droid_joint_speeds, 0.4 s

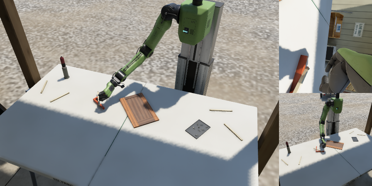R joints 8 24 65 -7 -42, 584 -435 85, 52 -69 -51, 82 56 7, 4, tips 18 33 106, 18 61 108, 6 43 74, -10 40 66. Torso joints 811. Base. Camera 1473 496 1197, -64 -42 -65, -54 84 -1

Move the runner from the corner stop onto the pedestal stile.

[0.01, 0.08, 0.09, -0.33, 0.72, 0.95, 0.000, 0.000, 0.000, 0.000, 0.000, 0.000, 0.000, 0.000, 0.000, 0.000, 0.000, 0.000, 0.000, 0.000, 0.000, 0.000]
